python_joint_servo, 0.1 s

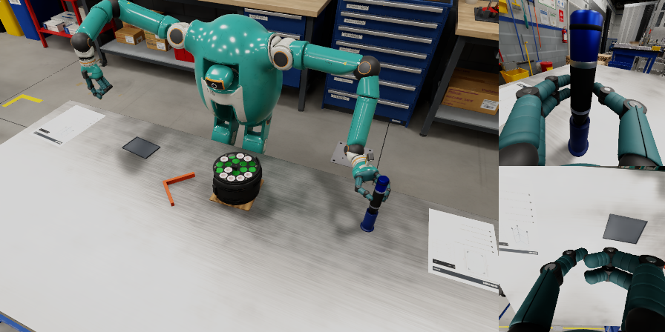R joints 32 109 -23 109 106 -81 -76, 367 -470 227, 0 0 -100, -10 100 0, 0, tips 0 0 145, 12 11 108, -12 11 109. L joints 13 98 -60 93 131 63 75, 414 716 155, 87 50 -2, 50 -87 0, 28, tips 0 23 145, 12 -22 146, -12 -23 146. Torso joints 465. Base. Camera 1304 660 1007, -68 -31 -67, -41 91 -1
right.servo_j([0.567, 1.898, -0.397, 1.896, 1.857, -1.413, -1.318])
right.gripper.move(0.000)
right.move_thumb(0.000, 0.000, 0.145)
right.move_index(0.012, 0.011, 0.108)
right.move_middle(-0.012, 0.011, 0.109)
left.servo_j([0.230, 1.708, -1.054, 1.631, 2.278, 1.106, 1.315])
left.gripper.move(0.028)
left.move_thumb(0.000, 0.023, 0.145)
left.move_index(0.012, -0.022, 0.146)
left.move_middle(-0.012, -0.023, 0.146)
torso.move(0.465)
base.move(0.000, 0.000, 0.000)

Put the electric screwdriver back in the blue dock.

right.servo_j([0.565, 1.899, -0.398, 1.896, 1.858, -1.411, -1.319])
right.move_thumb(0.000, 0.001, 0.145)
right.move_index(0.012, 0.012, 0.109)
left.servo_j([0.230, 1.698, -1.054, 1.623, 2.273, 1.106, 1.314])
left.gripper.move(0.014)
left.move_thumb(0.000, -0.003, 0.134)
left.move_index(0.012, -0.003, 0.139)
left.move_middle(-0.012, -0.004, 0.140)
